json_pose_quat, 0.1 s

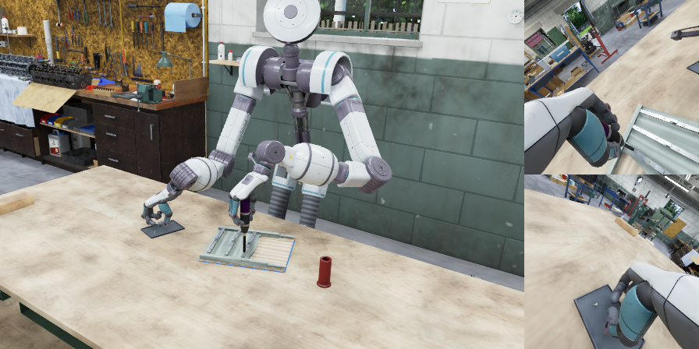R 721 -208 777, 0 0 -100, 27 -96 0, 0, tips 24 43 133, 27 73 136, 9 55 92. L 712 212 923, -4 2 -100, -98 20 4, 23, tips 20 -31 153, 35 -71 154, 11 -77 154. Base. Camera 1921 1086 1608, -79 -52 -33, -56 83 3
{"right": {"position": [0.721, -0.208, 0.777], "rotation": [0.001, -0.991, -0.135, 0.001], "gripper": 0.000, "thumb": [0.024, 0.043, 0.133], "index": [0.027, 0.073, 0.136], "middle": [0.009, 0.055, 0.092]}, "left": {"position": [0.712, 0.212, 0.923], "rotation": [0.008, 0.631, -0.776, -0.022], "gripper": 0.023, "thumb": [0.020, -0.031, 0.153], "index": [0.035, -0.071, 0.154], "middle": [0.011, -0.077, 0.154]}, "base": [0.000, 0.000, 0.000]}

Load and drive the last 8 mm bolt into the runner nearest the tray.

{"right": {"position": [0.722, -0.207, 0.776], "rotation": [0.001, -0.990, -0.139, 0.000], "thumb": [0.024, 0.044, 0.134], "middle": [0.009, 0.055, 0.093]}, "left": {"position": [0.711, 0.212, 0.924], "gripper": 0.008, "thumb": [0.024, -0.065, 0.141], "index": [0.032, -0.060, 0.150], "middle": [0.007, -0.053, 0.142]}}
